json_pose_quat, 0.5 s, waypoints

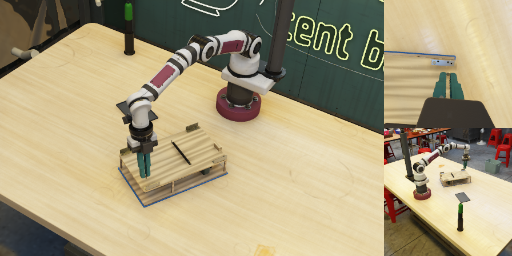R 572 -32 114, 8 14 -99, 87 -49 0, 6. Camera 1498 624 1301, -66 -36 -66, -52 85 5
{"arm": {"position": [0.572, -0.032, 0.114], "rotation": [0.038, -0.860, -0.505, -0.069], "gripper": 0.006}}

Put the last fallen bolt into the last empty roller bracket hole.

{"arm": {"position": [0.585, -0.023, 0.094], "rotation": [0.032, -0.854, -0.514, -0.078], "gripper": 0.000}}
